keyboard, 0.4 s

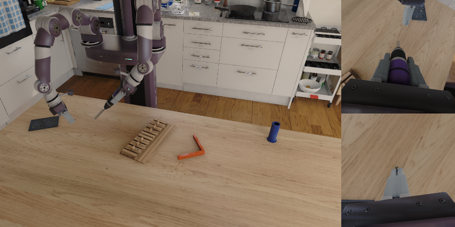R -512 808 1069, 39 92 3, 48 -17 -86, 2. L -275 678 1074, -70 71 -8, -11 0 99, 36. Base. Camera 876, 0 58 81, 100 0 0

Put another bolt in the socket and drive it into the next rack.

R> d63 r3 s12 i9 e16 l5 x2 L> a4 f3 s1 x10
